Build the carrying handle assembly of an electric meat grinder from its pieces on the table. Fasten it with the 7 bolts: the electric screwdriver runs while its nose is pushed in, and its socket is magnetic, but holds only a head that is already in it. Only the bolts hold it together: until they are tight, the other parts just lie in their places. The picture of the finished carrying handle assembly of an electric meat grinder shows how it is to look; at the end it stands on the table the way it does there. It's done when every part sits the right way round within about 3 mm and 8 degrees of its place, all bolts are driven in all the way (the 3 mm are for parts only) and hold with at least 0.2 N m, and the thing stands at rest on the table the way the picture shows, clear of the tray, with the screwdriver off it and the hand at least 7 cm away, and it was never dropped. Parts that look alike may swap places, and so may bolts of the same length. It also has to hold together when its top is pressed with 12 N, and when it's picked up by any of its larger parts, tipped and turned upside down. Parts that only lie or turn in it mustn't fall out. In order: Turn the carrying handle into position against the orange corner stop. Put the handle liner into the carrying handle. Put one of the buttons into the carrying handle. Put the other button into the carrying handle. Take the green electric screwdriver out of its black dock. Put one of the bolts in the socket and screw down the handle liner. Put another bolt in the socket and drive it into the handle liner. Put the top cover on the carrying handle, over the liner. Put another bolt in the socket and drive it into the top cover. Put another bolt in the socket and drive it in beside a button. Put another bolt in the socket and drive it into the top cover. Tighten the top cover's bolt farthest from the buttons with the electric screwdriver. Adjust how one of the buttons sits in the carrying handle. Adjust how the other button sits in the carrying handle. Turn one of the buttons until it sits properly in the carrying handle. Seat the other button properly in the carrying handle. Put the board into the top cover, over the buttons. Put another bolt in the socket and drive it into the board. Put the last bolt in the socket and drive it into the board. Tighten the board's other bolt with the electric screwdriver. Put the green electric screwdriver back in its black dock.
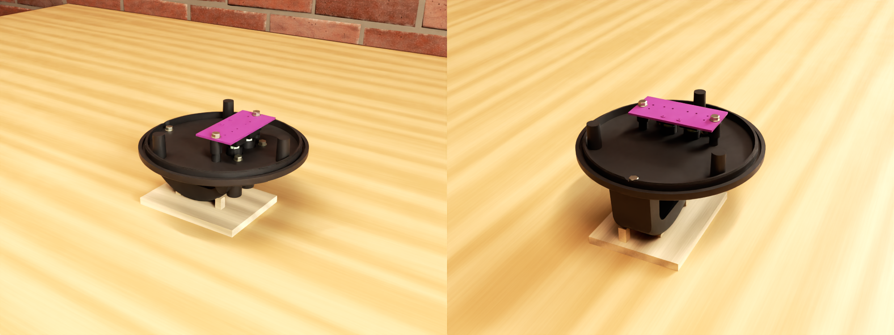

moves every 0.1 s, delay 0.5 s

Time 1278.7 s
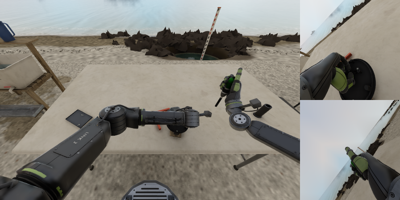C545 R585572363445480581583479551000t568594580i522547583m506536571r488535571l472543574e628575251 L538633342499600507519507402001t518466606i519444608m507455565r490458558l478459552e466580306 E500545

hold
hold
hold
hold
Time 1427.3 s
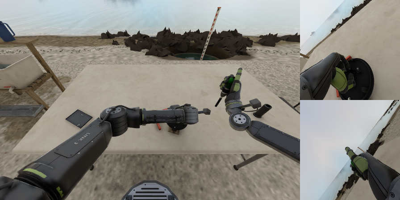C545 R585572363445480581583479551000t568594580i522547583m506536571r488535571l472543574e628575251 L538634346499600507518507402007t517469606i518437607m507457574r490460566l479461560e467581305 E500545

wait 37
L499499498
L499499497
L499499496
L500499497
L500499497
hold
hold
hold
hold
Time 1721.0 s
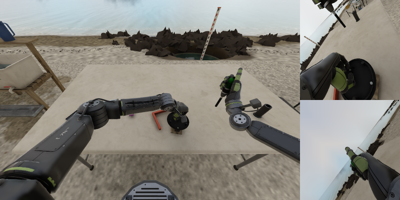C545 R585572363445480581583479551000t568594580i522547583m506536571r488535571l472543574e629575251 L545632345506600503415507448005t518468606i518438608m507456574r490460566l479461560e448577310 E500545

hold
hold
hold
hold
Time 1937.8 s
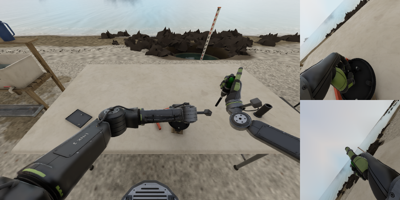C545 R585571363445480581583479551000t568594580i522547583m506536571r488535571l472543574e629575251 L541632346500600507506507400001t518465607i519444609m507456564r490458558l478459552e466582305 E500545

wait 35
L499498498
hold
L499499498
L499499498
hold
Lt500496498
hold
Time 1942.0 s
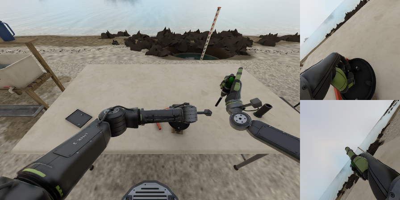C545 R585571363445480581583479551000t568594580i522547583m506536571r488535571l472543574e629575251 L541632346500600507506507400001t518465607i519444609m507456564r490458558l478459552e466582305 E500545

hold
hold
hold
hold
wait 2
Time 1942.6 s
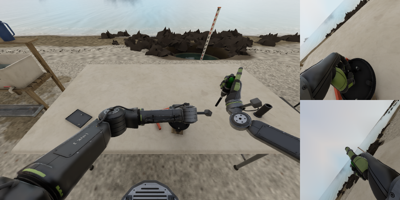C545 R585571363445480581583479551000t568594580i522547583m506536571r488535571l472543574e629575251 L541632346500600507506507400001t518465607i519444609m507456564r490458558l478459552e466582305 E500545

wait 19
Lt501496498
hold
hold
hold
hold
hold
hold
hold
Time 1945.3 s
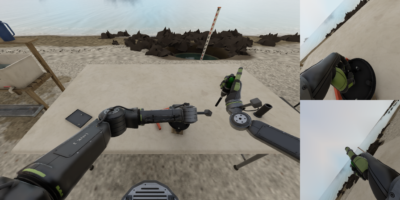C545 R585571363445480581583479551000t568594580i522547583m506536571r488535571l472543574e629575251 L541632346500600507506507400001t518465607i519444609m507456564r490458558l478459552e466582305 E500545

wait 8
L500498500
hold
L499498501
hold
hold
L499499499
hold
hold
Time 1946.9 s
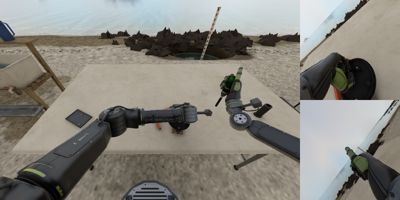C545 R585571363445480581583479551000t568594580i522547583m506536571r488535571l472543574e629575251 L541632346500600506505506400001t518465607i519444609m507456564r490458558l478459552e466582305 E500545

hold
hold
hold
Lt500496498
Li501504497
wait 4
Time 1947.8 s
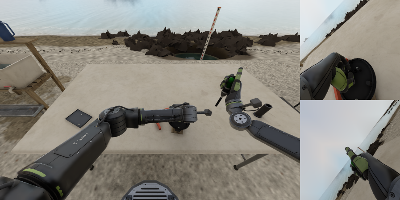C545 R585571363445480581583479551000t568594580i522547583m506536571r488535571l472543574e629575251 L541632346500600507506507400001t518465607i519444609m507456564r490458558l478459552e466582305 E500545

hold
hold
hold
hold
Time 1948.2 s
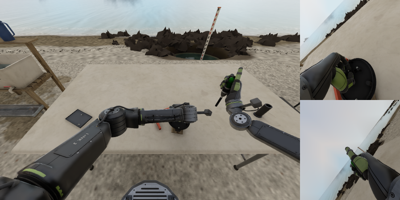C545 R585571363445480581583479551000t568594580i522547583m506536571r488535571l472543574e629575251 L541632346500600506506506400001t518465607i519444608m507456564r490458558l478459552e466582305 E500545

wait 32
L499498499500499500500
L499498499500498500500
L499497499501497500500
L499498499501497500500
L499498499500497500500t501496498
L499499499500497500500
L499499499500497500500
L498499499500497500500
L499498499500497500500i500504498
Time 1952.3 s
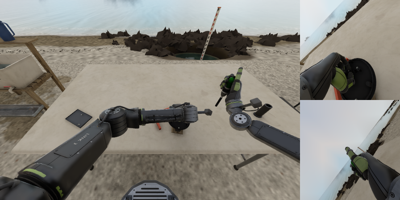C545 R585571363445480581583479551000t568594580i522547583m506536571r488535571l472543574e629575251 L541632346499600507509507401001t518465607i519444608m507456564r490458558l478459552e467582305 E500545

L499498499500497500500
hold
hold
hold
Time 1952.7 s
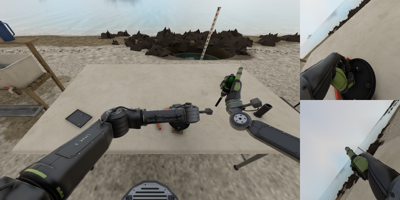C545 R585571363445480581583479551000t568594580i522547583m506536571r488535571l472543574e629575251 L541632346499600507513507401001t518465607i519444608m507456564r490458558l478459552e468582304 E500545

hold
hold
hold
hold
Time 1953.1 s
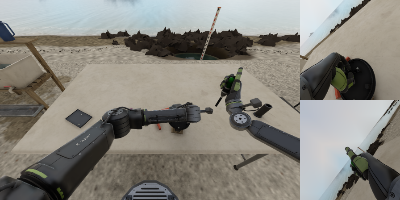C545 R585571363445480581583479551000t568594580i522547583m506536571r488535571l472543574e629575251 L541632346499600506516507402001t518465607i518444608m507456564r490458558l478459552e469582304 E500545

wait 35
L499498498
L499498497
hold
L500499498
hold
hold
hold
hold
hold
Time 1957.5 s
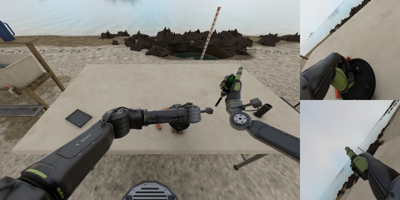C545 R585571363445480581583479551000t568594580i522547583m506536571r488535571l472543574e629575251 L541632346499600507516507402001t518465607i518444608m507456564r490458558l478459552e469582304 E500545

hold
hold
hold
hold
Lt500495497
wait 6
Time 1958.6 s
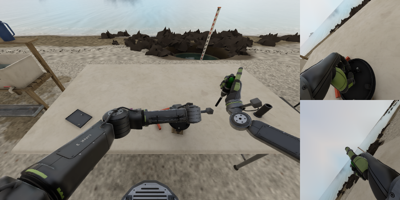C545 R585571363445480581583479551000t568594580i522547583m506536571r488535571l472543574e629575251 L541632346499600506516507402001t518465607i518444608m507456564r490458558l478459552e469582304 E500545

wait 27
L498498500
hold
L498498500
L499498500
hold
hold
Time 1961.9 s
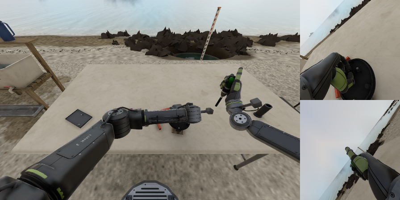C545 R585571363445480581583479551000t568594580i522547583m506536571r488535571l472543574e629575251 L541632346499600506516507402000t518465606i518444608m507456564r490458558l478459552e469582304 E500545

hold
hold
Lt501496498
hold
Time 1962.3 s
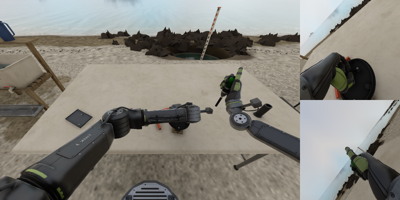C545 R585571363445480581583479551000t568594580i522547583m506536571r488535571l472543574e629575251 L541632346499600506516507402000t518465606i518444608m507456564r490458558l478459552e469582304 E500545

hold
hold
hold
hold
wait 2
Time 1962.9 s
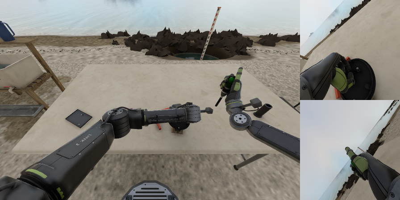C545 R585571363445480581583479551000t568594580i522547583m506536571r488535571l472543574e629575251 L541632346499600506516507402001t518465606i518444608m507456564r490458558l478459552e469582304 E500545

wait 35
L499499499500499500500
L499499499500498500500
L499498499500497500500
L499498499501497500500
L499498499501497500500
L498498499500497500500
L499498499500497500500
L499499499500497499500
L499499499500497499500
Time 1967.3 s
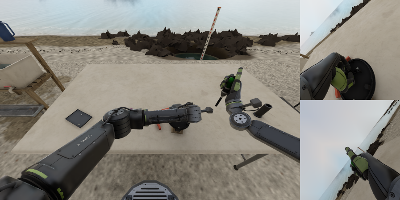C545 R585571363445480581583479551000t568594580i522547583m506536571r488535571l472543574e629575251 L541632346498600506519507402001t518465606i518444608m507456564r490458558l478459552e470582303 E500545

L498498499500497500500
L499498499
hold
hold
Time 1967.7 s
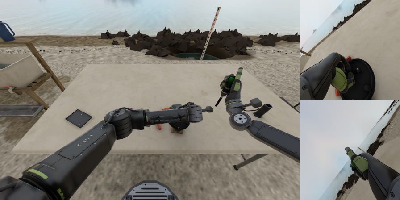C545 R585571363445480581583479551000t568594580i522547583m506536571r488535571l472543574e629575251 L541632346498600507524507403001t518465606i518444608m507456564r490458558l478459552e472582303 E500545

hold
hold
hold
hold
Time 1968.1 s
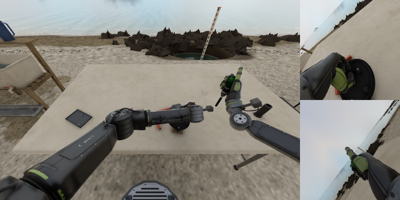C545 R585571363445480581583479551000t568594580i522547583m506536571r488535571l472543574e629575251 L541632346498600506527507404001t518465606i518444608m507456564r490458558l478459552e472582303 E500545

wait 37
L500498498
L500498497
hold
hold
hold
hold
hold
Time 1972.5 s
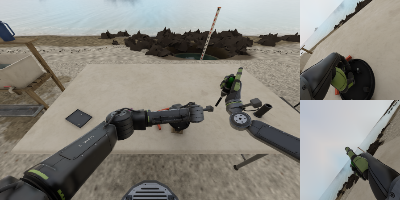C545 R585571363445480581583479551000t568594580i522547583m506536571r488535571l472543574e629575251 L541632346498600507527507404001t518465606i518444608m507456564r490458558l478459552e473582302 E500545

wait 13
Lt500496498
hold
hold
hold
hold
hold
hold
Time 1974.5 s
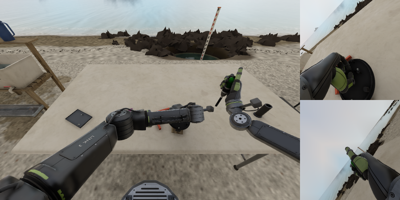C545 R585571363445480581583479551000t568594580i522547583m506536571r488535571l472543574e629575251 L541632346498600506527507404001t518465606i518444608m507456564r490458558l478459552e473582302 E500545

hold
hold
hold
hold
hold
hold
hold
hold
hold
Li501505497
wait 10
L499498500
hold
L499498500
hold
hold
hold
hold
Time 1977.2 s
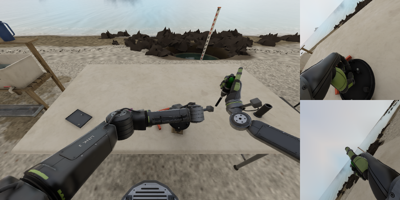C545 R585571363445480581583479551000t568594580i522547583m506536571r488535571l472543574e629575251 L541632346498600506527507404001t518465606i518444608m507456564r490458558l478459552e473582302 E500545

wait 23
Lt501496498
hold
hold
hold
hold
hold
hold
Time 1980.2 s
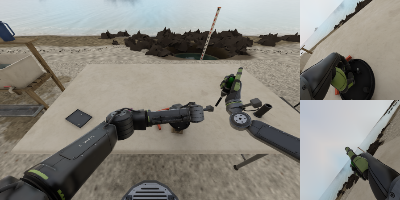C545 R585571363445480581583479551000t568594580i522547583m506536571r488535571l472543574e629575251 L541632346498600506527507404001t518465606i518444608m507456564r490458558l478459552e473582302 E500545

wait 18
Lt500496498
hold
hold
hold
hold
hold
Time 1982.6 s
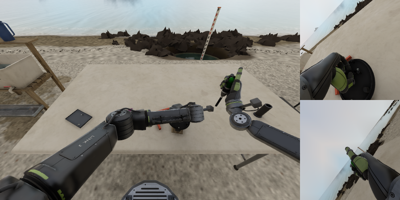C545 R585571363445480581583479551000t568594580i522547583m506536571r488535571l472543574e629575251 L541632346498600506527507404001t518465607i518444608m507456564r490458558l478459552e473582302 E500545

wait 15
L499499499500499500500
L499499500500498500500
L499499499500497500500
L499499499500497500500
L499499499500497500500
L499499498501497500500
L499499498501497500500
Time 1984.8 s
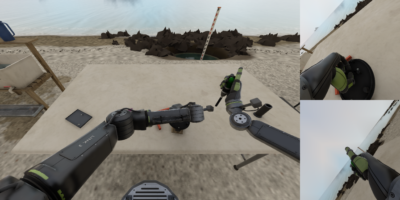C545 R585571363445480581583479551000t568594580i522547583m506536571r488535571l472543574e629575251 L541632347498600506528507404001t518465606i518444608m507456564r490458558l478459552e473582302 E500545

L499499499500497500500
hold
L499498498500499500500
hold
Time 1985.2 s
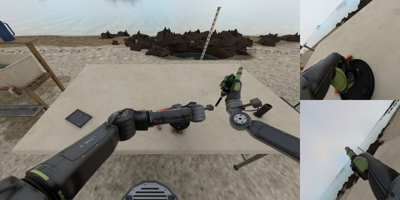C545 R585571363445480581583479551000t568594580i522547583m506536571r488535571l472543574e629575251 L541632347497600507533507406001t517465606i518444608m507456564r490458558l478459552e475582302 E500545

hold
L499499499
hold
hold
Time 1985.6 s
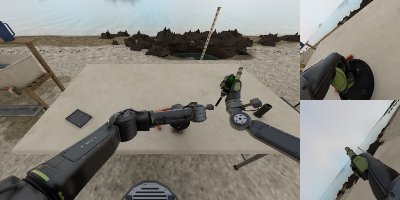C545 R585571363445480581583479551000t568594580i522547583m506536571r488535571l472543574e629575251 L541632347497600506535507407001t517465606i518444608m507456564r490458558l478459552e476582301 E500545

hold
hold
hold
hold
hold
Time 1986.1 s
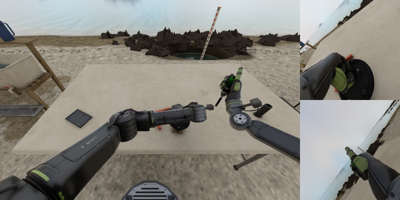C545 R585571363445480581583479551000t568594580i522547583m506536571r488535571l472543574e629575251 L541632346497600506536507407001t517465606i518444608m507456564r490458558l478459552e476582301 E500545

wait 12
Lt501496498
hold
hold
hold
hold
hold
hold
Li501504497
hold
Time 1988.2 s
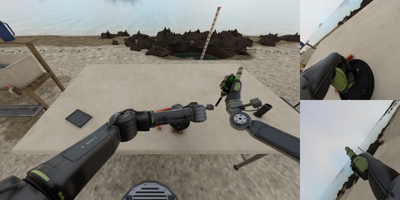C545 R585571363445480581583479551000t568594580i522547583m506536571r488535571l472543574e629575251 L541632346497600506535507407001t518465606i519444608m507456564r490458558l478459552e476582301 E500545

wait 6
L499499499
hold
L499500499
hold
hold
hold
hold
hold
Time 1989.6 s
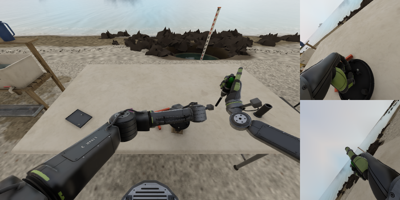C545 R585571363445480581583479551000t568594580i522547583m506536571r488535571l472543574e629575251 L541633347497600506536507407001t518465606i519444608m507456564r490458558l478459552e476582301 E500545

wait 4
Li501504498
Lt500498499i500502499
Lt500501500i500499500
Lt500503500i500497500
Lt500504501i500496500
Lt500502500i499496500m500501503r500500502l500500502
Li499497500m500500506r500502503l500501504
Lm500500506r500501503l500501503
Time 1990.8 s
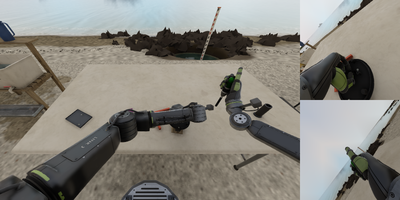C545 R585571363445480581583479551000t568594580i522547583m506536571r488535571l472543574e629575251 L541633347497600506536507407001t518465606i519444608m507456564r490458558l478459552e476582301 E500545

Lm500500506r500503504
Ll500500502
Lr500501503
Lm499500502
